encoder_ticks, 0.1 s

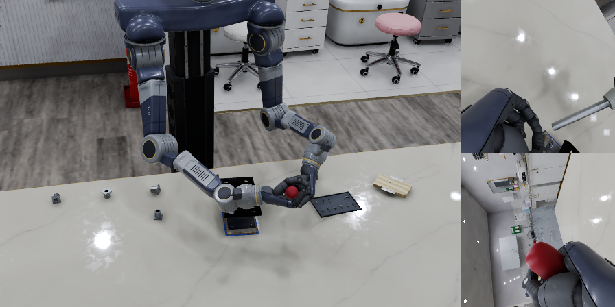R joints 4 41 -36 46 139 -46 22, 631 87 269, -5 80 60, 81 39 -45, 0, tips 35 61 104, 20 35 71, 5 36 69, -9 32 63, -22 31 61. L joints 30 15 -26 87 49 -74 58, 516 90 102, 3 -96 -29, -69 -22 68, 0, tips 18 -41 106, 20 -52 108, 7 -45 63, -10 -43 56, -22 -42 51. Torso joints 590. Base. Camera 1615 -572 1149, -75 33 -57, 38 92 2
2091,2513,1636,2573,3625,1523,2304,0,35,61,104,20,35,71,5,36,69,-9,32,63,-22,31,61,2389,2217,1756,3040,2610,1205,2706,0,18,-41,106,20,-52,108,7,-45,63,-10,-43,56,-22,-42,51,590,0,0,2048

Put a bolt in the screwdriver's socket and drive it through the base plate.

2092,2514,1634,2576,3623,1526,2307,0,34,64,103,21,46,57,6,44,59,-10,41,54,-22,40,46,2389,2218,1756,3041,2610,1204,2708,0,22,-56,96,22,-37,97,7,-45,63,-10,-43,56,-21,-41,51,590,0,0,2048
